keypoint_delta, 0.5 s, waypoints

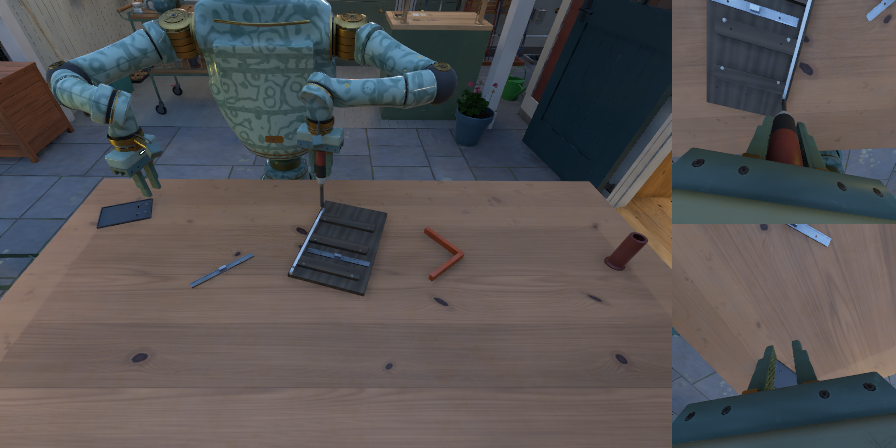R -457 507 655, 0 100 0, -27 0 -96, 24. L -35 516 754, 0 100 0, -96 0 27, 32. Base. Camera 690, 1 69 72, 100 -1 0

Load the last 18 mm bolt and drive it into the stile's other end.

L500504500510500497491500503
